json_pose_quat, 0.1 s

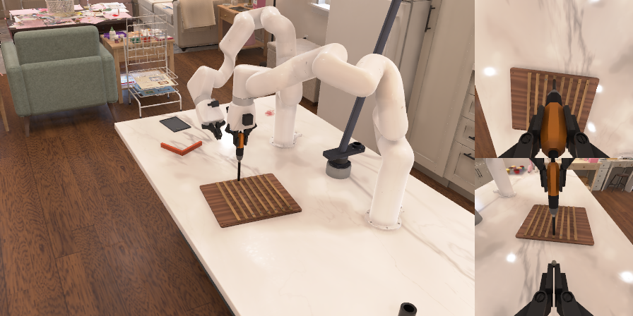R 411 -296 895, 0 86 -51, 100 0 0, 2. L 409 -100 959, 2 -3 -100, -100 0 -2, 27. Camera 1141 1253 1740, -41 -77 -49, -89 46 2
{"right": {"position": [0.411, -0.296, 0.895], "rotation": [0.351, -0.614, -0.614, -0.350], "gripper": 0.002}, "left": {"position": [0.409, -0.100, 0.959], "rotation": [0.003, 0.706, -0.708, 0.016], "gripper": 0.027}}

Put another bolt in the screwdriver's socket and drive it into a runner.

{"right": {"gripper": 0.000}, "left": {"position": [0.410, -0.101, 0.959], "rotation": [0.004, 0.706, -0.708, 0.010], "gripper": 0.001}}
